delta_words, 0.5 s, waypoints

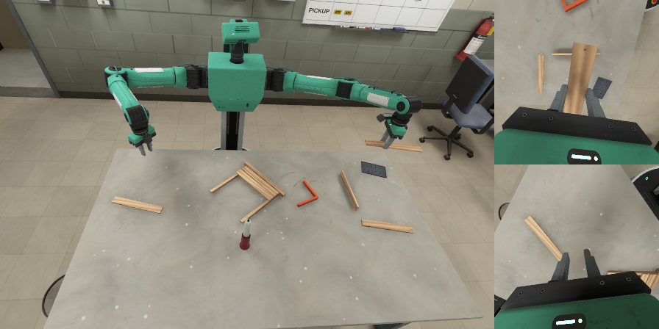R -409 875 878, 0 100 1, 57 0 82, 29. L 704 757 895, 0 100 0, 11 0 99, 37. Base. Camera 1127, 6 73 68, 100 -8 0

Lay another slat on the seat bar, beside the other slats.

R right 0 L left 67 down 20 near 37 cw 27 close 10
